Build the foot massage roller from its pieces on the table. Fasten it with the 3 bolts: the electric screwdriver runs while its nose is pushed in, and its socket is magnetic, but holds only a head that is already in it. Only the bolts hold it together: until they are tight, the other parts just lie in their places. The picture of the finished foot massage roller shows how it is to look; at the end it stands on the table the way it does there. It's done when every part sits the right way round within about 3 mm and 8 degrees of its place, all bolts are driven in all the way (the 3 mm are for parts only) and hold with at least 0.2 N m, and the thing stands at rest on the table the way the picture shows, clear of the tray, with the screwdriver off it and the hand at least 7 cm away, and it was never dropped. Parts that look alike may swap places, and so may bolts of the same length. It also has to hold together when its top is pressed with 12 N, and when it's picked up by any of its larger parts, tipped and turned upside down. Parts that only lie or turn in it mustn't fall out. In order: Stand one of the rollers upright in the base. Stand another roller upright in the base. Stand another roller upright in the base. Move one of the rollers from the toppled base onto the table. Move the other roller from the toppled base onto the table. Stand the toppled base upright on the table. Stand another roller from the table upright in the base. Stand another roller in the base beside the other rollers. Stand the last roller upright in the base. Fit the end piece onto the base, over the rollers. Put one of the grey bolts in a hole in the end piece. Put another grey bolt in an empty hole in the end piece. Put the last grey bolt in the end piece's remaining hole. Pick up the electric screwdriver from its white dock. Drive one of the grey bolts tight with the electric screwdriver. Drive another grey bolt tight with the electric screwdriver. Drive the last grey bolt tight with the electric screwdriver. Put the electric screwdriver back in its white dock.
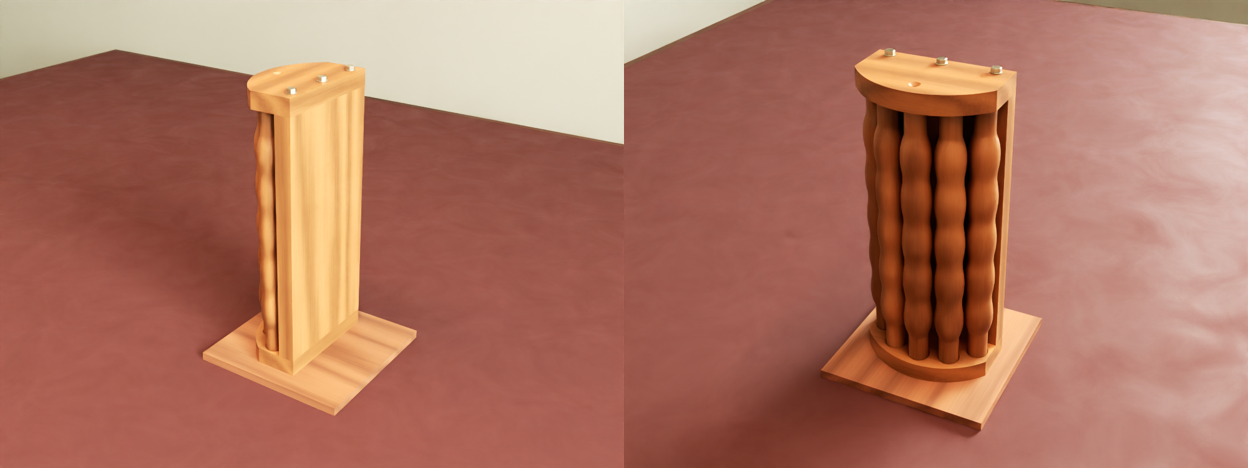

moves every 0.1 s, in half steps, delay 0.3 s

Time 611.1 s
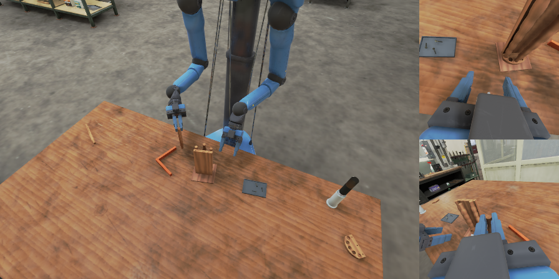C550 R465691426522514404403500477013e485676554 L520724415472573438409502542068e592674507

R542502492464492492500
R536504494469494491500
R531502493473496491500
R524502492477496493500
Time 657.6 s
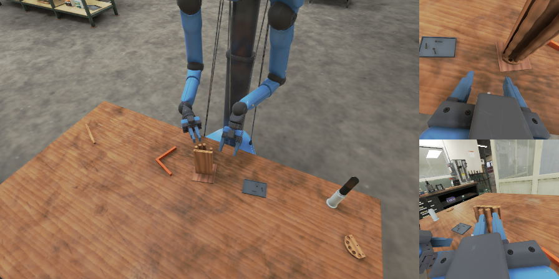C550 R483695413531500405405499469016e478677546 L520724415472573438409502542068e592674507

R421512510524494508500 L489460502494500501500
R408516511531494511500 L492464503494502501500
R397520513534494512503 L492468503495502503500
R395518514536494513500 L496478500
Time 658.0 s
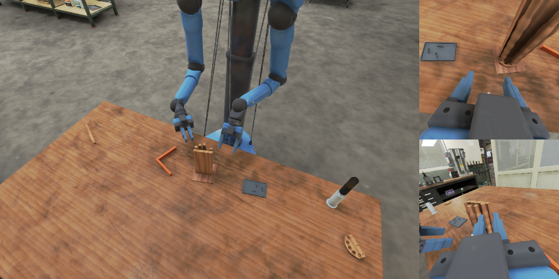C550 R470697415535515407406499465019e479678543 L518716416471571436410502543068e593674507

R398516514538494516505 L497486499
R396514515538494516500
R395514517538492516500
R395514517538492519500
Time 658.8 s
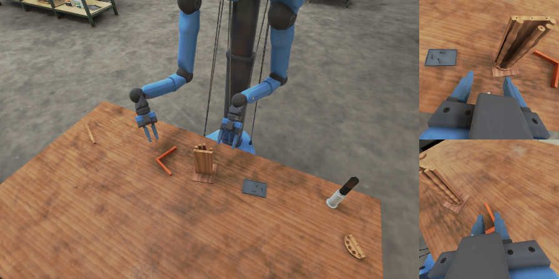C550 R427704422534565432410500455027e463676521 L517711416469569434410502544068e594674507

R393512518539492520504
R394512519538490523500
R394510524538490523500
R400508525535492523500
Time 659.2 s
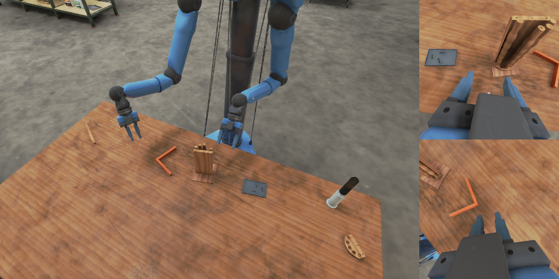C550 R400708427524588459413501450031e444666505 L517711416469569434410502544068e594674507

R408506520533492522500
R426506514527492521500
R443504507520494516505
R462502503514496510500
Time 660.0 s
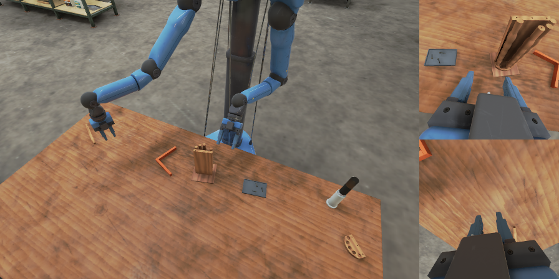C550 R369711434503600497418501443036e427648490 L517711416469569434410502544068e594674507

R502500499
hold
hold
hold
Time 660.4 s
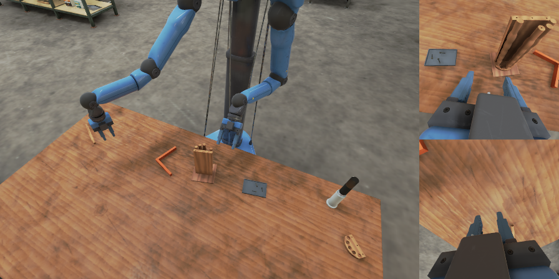C550 R368711434502600499419501442033e426646489 L517711416469569434410502544068e594674507

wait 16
B500497500
B500489500
B500478500
B500467500
B501458500
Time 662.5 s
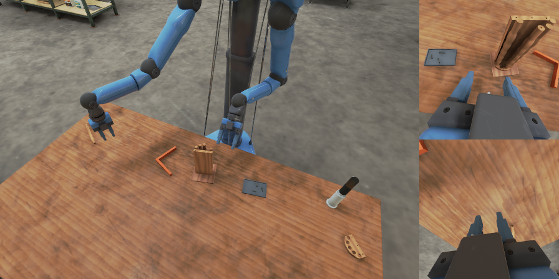C550 R367710435501600499419500442033e425647489 L516711417469569434410501544068e592674508

B501452501
B500451501
B500454500
L504498500498500501500 B500460500
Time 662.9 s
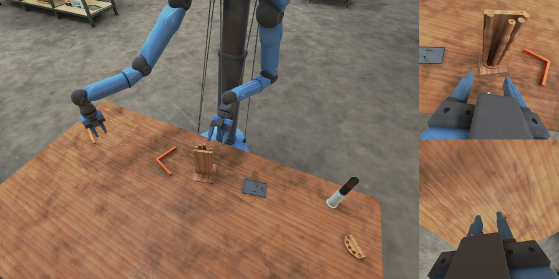C550 R351711442502600499419501442033e409647497 L499711424469569434410502544068e576674515

B500468501
B500479501
B501491500
hold
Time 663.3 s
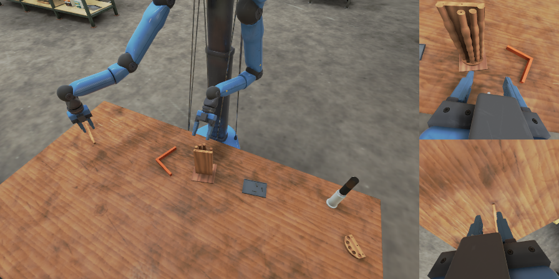C550 R335711450502600499419501442033e395647503 L484710432470568434410502543068e563674522

L505502497
hold
hold
hold
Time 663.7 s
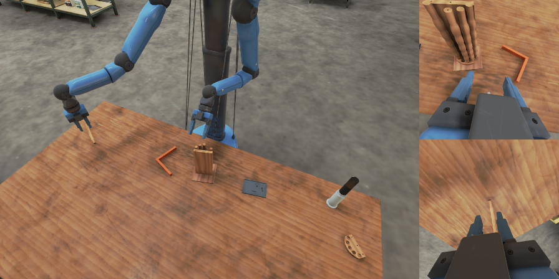C550 R332711450502600499419501442033e390647505 L481711433469568434410502543068e558674524

hold
hold
hold
hold
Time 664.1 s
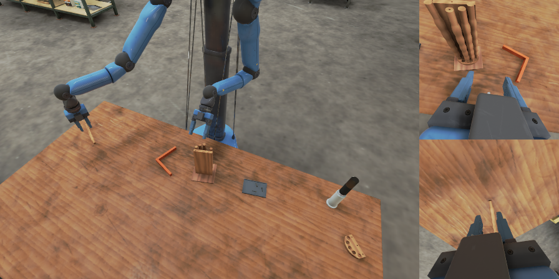C550 R332711451502600499419501442033e390647505 L481711433469568434410502543068e558674524

hold
hold
hold
hold
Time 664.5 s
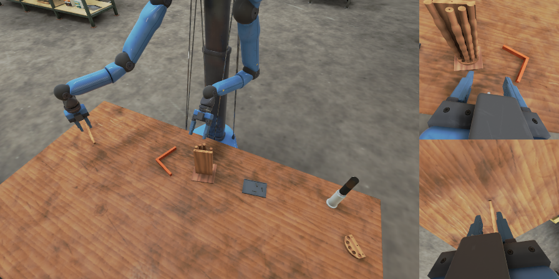C550 R333711451502600499419501442033e391647505 L481711433469568434410502543068e558674524

hold
hold
hold
hold
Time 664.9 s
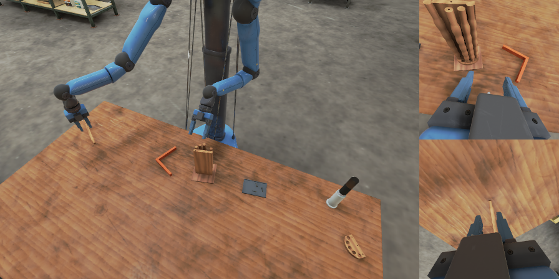C550 R332711451502600499419501442033e390647505 L481711433469568434410502543068e558674524

hold
hold
hold
hold
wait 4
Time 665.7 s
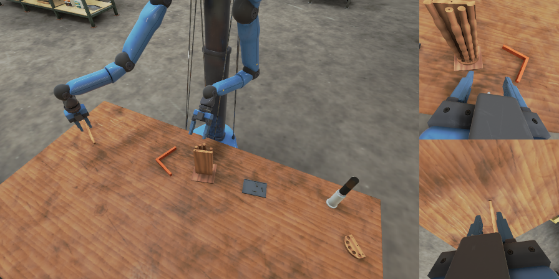C550 R332711451502600499419501442033e391647505 L481711433469568434410502543068e558674524

hold
R500508500e500508500 L500508500e500508500
R500524500e500524500 L500524500e500524500
R500538500e500540500 L500538500e500540500
R500548500e500552500 L500548500e500550500
R500552500e500556500 L500552500e500556500
R500552500e500558500 L500552500e500558500
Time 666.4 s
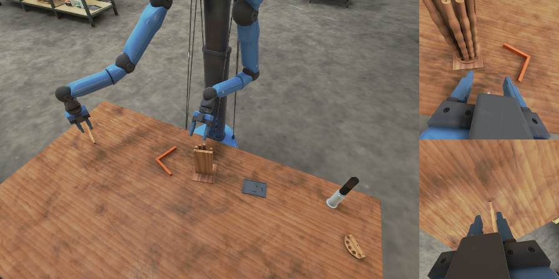C550 R332716451502600499419501442033e390651505 L481716433469568434410502543068e558678524

R500544500e499554498 L500544500e500554500
R500530500e499542498 L501530502e500544500
R499514498 L501514502
hold
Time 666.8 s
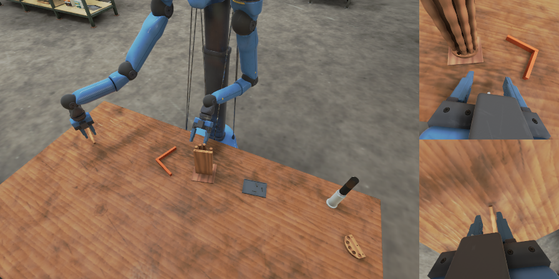C550 R333727451502600499419500442033e391662505 L481727433469568434410502543068e558689524

hold
hold
R501500502
hold
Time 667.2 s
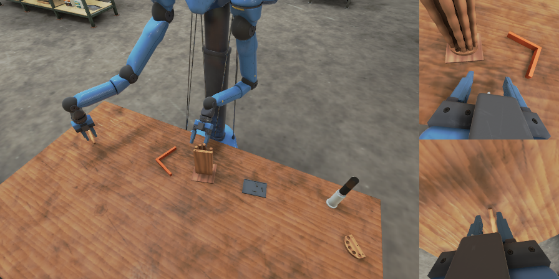C550 R332729450502600499419501442033e390664505 L481729433469568434410502543068e558692524

hold
hold
hold
hold
hold
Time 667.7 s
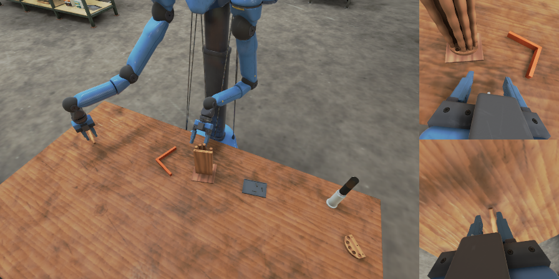C550 R332729451502600499419501442033e391665505 L481729433469568434410502543068e558692524

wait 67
R498504501
R498510501
R497522502
R497532502
R496538500
R494536499
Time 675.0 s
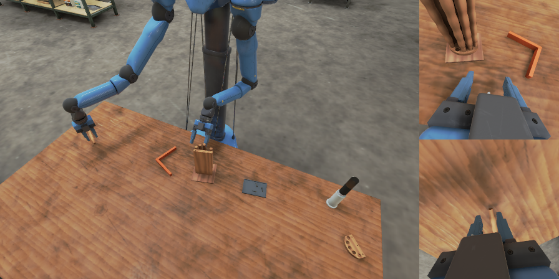C550 R332731451502600499419501442033e390664505 L481729433469568434410502543068e558692524

R496528500
R498518501
R500508500
R500506500
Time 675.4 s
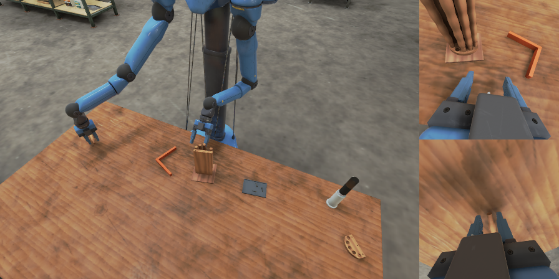C550 R331740451502600499419501442033e388661504 L481729433469568434410502543068e558692524

hold
hold
R500500500500500500467
hold
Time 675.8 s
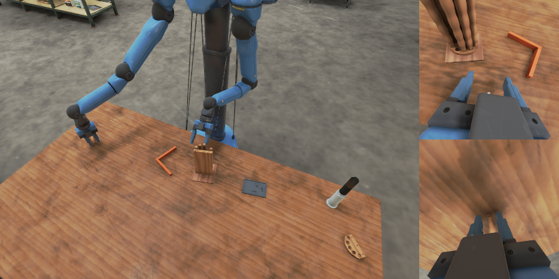C550 R331741451502600499419501442033e387660503 L481729433469568434410502543068e558692524

hold
hold
hold
hold
hold
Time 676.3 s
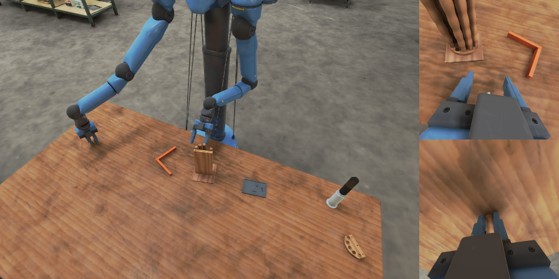C550 R331741451502600499419501442015e387660503 L481729433469568434410502543068e558692524

hold
R502498499
R502494499
R501488502
R501478502
R500468500
R501470497
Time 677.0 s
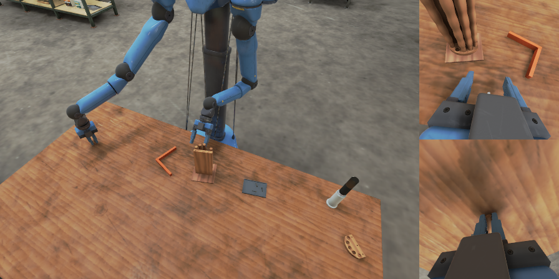C550 R331740451502600499419501442014e388661503 L481729433469568434410502543068e558692524

R500480500
R500490500
hold
hold
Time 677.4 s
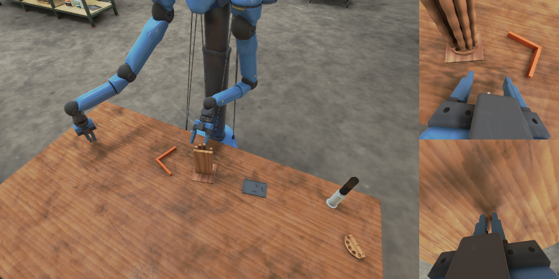C550 R331735451502600499419500442014e389662504 L481729433469568434410502543068e558692524

hold
hold
hold
hold
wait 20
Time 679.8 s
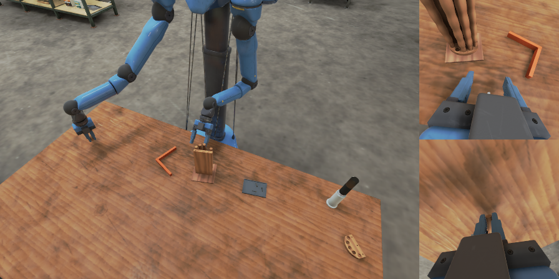C550 R331734451502600499419501442014e389662504 L481729433469568434410502543068e558692524

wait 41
R501496502500502500500 L496498500
R507492503499502498500 L490494504502502499500
R512486504496504498500 L479488508505506497500
R519474504492508495500 L465480512510510496500
R529462505487512491500 L451474516513512494500
R536452508481514488500 L441468523514514492500
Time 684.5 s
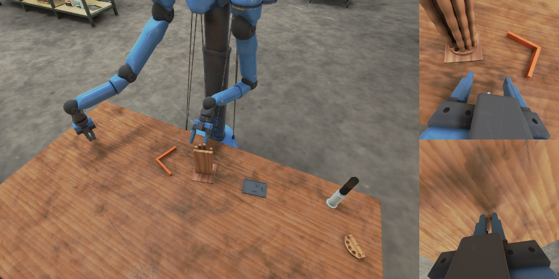C550 R332733451503600498418501443014e390665506 L480728434469569435410502545068e557692522

R534450509480512487500 L439468524514516492500
R531456509481510488500 L446472522512514493500
R525468506485508491500 L458478517510510494500
R515480502491506494500 L473486510507506496500
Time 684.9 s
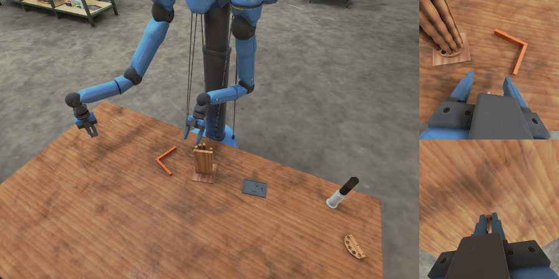C550 R338725452507599488414500449014e394672511 L470723437467575443414502551068e552694516

R507488500495504496500 L486492504503504498500
hold
hold
hold
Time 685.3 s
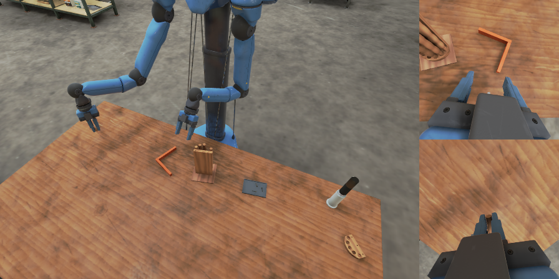C550 R343718454512596476411500455014e397676516 L460719440467581451418502558068e543696509

hold
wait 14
B500505500
B500513500
B500521500
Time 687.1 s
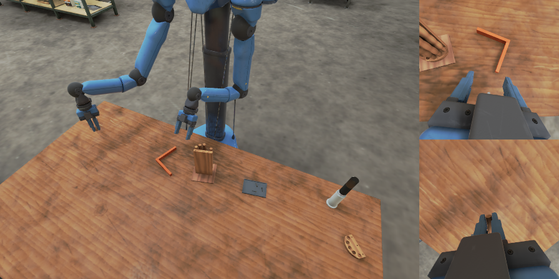C550 R343717454513596475411501455014e397676517 L460718441467581452419502558068e543696509

L506500499 B500528500
B500535499
B499542499
B499548500
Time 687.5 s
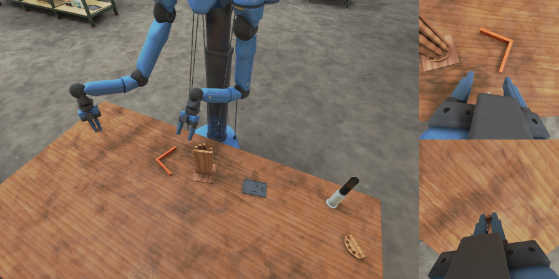C550 R347718452513596475411501455014e402676515 L464718439467581452419502558068e547696507

B500553500
B500557499
B499560499
B499563500
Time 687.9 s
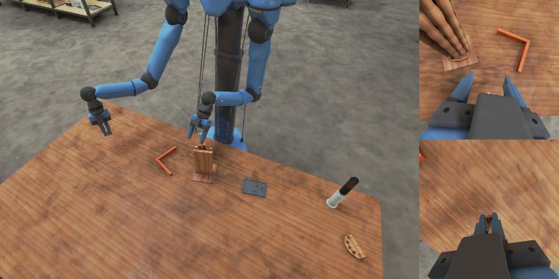C550 R366717443513596475410501455014e423676504 L483718430467581452419502558068e569696496

B500565500
B500566499
B499565499
B499564499
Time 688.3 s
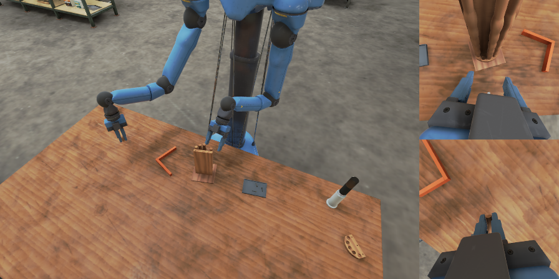C550 R391717431513596475410501456014e449676493 L508718418467581452419502559068e594696484

B500562500
B500558500
B499554499
B499550499
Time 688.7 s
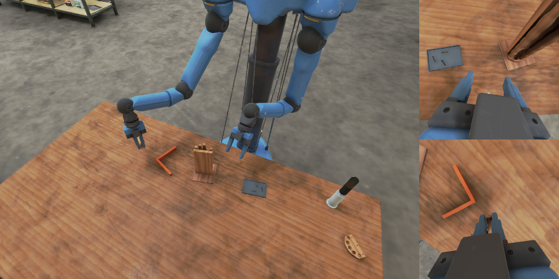C550 R417717419513596475410501456014e474676481 L534718406467581452419502559068e620696472

B500545500
B500538500
B500531500
B500524500
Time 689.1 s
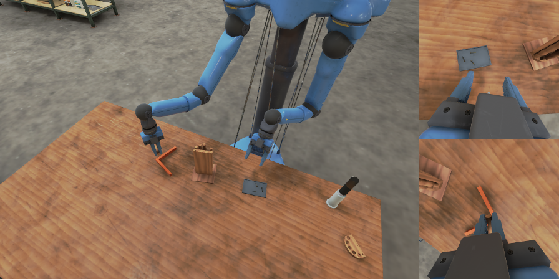C550 R438717409513596475410501456014e494676471 L555718396467581452419501559068e640696462

B500517499
B500509499
hold
hold
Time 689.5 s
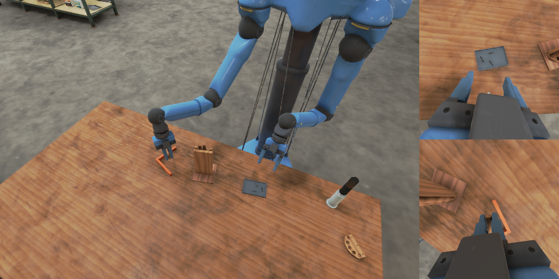C550 R449717404513596475410500456014e503676467 L566718390466581452419501559068e649696458

hold
hold
hold
hold
